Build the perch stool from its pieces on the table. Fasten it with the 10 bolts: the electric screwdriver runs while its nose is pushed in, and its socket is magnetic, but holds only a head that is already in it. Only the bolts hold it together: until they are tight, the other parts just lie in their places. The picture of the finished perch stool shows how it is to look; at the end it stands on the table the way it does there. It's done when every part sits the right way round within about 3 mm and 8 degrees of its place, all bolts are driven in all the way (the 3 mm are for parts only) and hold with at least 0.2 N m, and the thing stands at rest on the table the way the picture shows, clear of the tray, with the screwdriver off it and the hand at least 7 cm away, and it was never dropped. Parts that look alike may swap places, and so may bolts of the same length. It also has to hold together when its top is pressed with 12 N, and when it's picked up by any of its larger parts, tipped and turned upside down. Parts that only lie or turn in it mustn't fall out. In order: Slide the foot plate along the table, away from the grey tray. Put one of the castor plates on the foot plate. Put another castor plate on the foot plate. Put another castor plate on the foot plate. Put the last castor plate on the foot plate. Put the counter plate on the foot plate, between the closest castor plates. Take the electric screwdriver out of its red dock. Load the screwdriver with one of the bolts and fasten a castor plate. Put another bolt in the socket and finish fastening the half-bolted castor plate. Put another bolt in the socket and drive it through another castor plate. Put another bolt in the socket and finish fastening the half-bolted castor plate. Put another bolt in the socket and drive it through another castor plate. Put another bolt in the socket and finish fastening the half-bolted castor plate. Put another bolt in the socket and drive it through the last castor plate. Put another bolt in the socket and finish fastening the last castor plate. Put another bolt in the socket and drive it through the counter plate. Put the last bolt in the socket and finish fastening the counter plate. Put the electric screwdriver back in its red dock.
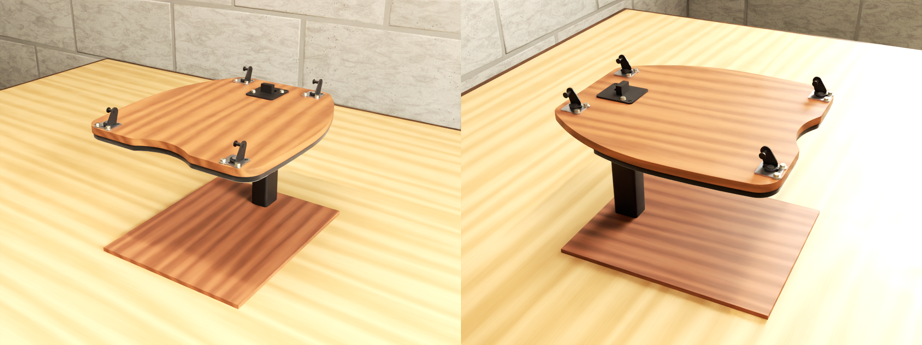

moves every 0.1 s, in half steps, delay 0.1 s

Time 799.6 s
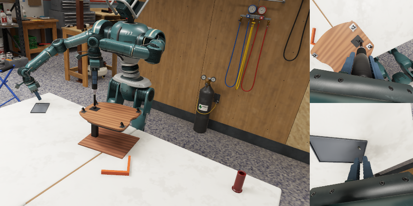C525 R315692643531593519448500585010e340603683 L429620560500600500474500597035e504574560

L497502498
hold
hold
hold
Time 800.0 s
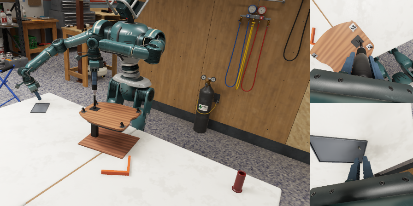C525 R315692643531593519448500585010e340603683 L429620560500600500474500597035e504574560

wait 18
R502504501 L500504500
R502508501 L500510500
R500516500 L500512500
R498522499500502500500 L500514500
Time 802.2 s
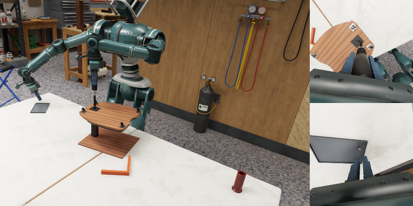C525 R315693643531593519448500585010e340604683 L429621560500600500474500597035e504574560

R502526497
R502526497 L498510499
R502522497
R498518499 L500510500
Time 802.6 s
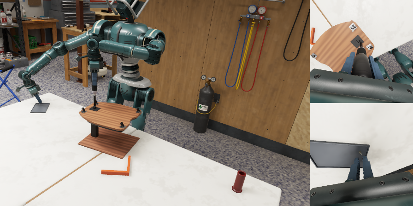C525 R315698643531593518449500586010e343607679 L429621560501600500474500597035e504574560

R497514498
R498510499 L501510498
R499506497
R500504500
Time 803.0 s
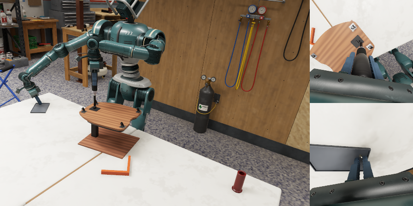C525 R315700643531593518449500586010e345609676 L429622560500600500474500597035e504575560

hold
R500502500500500500490
hold
R500502500 L500510500
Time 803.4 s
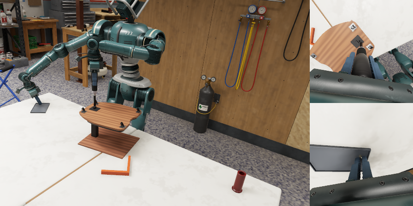C525 R315701643531593518449500586003e345610676 L429622560500600500474500597035e504575560

hold
hold
hold
hold
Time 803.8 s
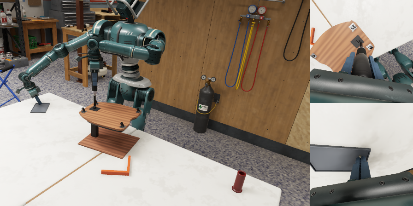C525 R315701643531593518449500586002e345610676 L429622560500600500474500597035e504575560

L500510500
hold
hold
R500500500
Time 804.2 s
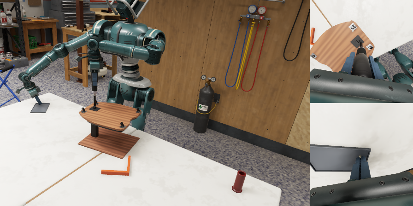C525 R315701643531593518449500586002e345610676 L429622560500600500474500597035e504575560

R500490500
R497478501
R497466501
R499462502
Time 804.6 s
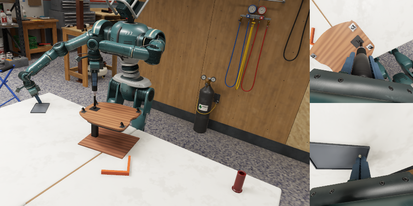C525 R315698643531593518449500586002e343608678 L429622560500600500474500597035e504575560

R500470500
R498480499
R499490497 L499510502
hold
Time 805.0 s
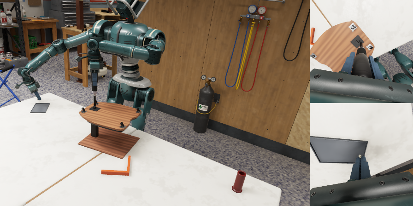C525 R315692643531593518449500586002e340604682 L429622560500600500474500597035e504575560

hold
L500510500
hold
hold
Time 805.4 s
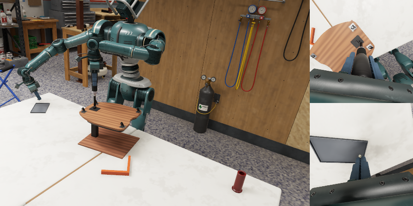C525 R315692643531593518449500586002e340604682 L429622560500600500474501597035e504575560

hold
hold
hold
hold
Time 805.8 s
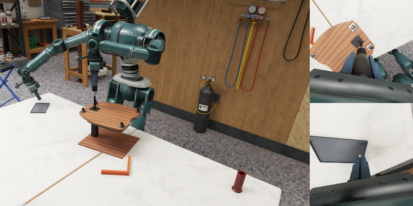C525 R315692643531593518449500586002e340604682 L429622560500600500474500597035e504575560

R500500500
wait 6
L500508500
L500496500
L498482499
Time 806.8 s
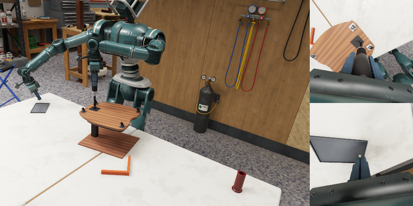C525 R315692643531593518449500586002e340604683 L429622560500600500474500597035e504575560

L497470501
L499456502
L501458503
L500464500
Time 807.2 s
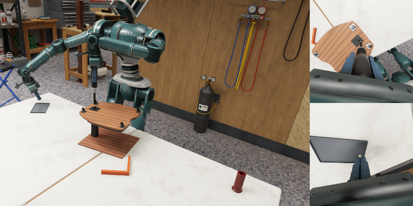C525 R315692643531593518449500586002e340604683 L429616560500600500474500597035e503572560

L501474498
L501480498
hold
hold
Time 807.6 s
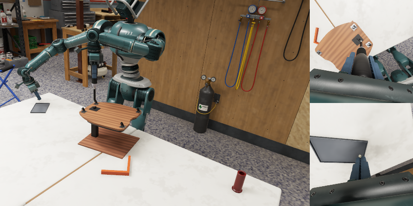C525 R315692643531593518449500586002e340604683 L429611560500600500474500597035e503570560

L500498500
hold
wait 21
R511496492496492495500 L496496503500502500500
R526490482489482491500 L492492507500506500500
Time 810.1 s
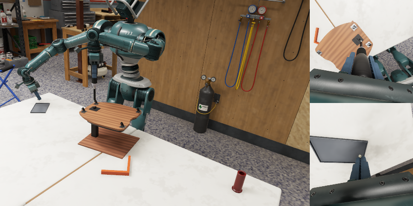C525 R315692643531593518448500586002e340604683 L429611560500600500474500597035e503570560

R547482469481468485500 L484488512500510500500
R565472456473456478500 L480486516500512500500
R582466443466446474500 L475484520500516500500e475484504
R589464439463442472500 L471480523500518500500
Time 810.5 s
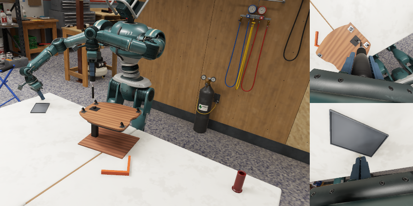C525 R326687635538591513429520568002e339602685 L425609562500600500482500598035e500569561

R590464436456438471500 L464480528499522502500
R588464437453438474500 L458484534499524502500
R585462437451442477500 L455488537500526500500
R587464438448442478500 L453490540500526500500
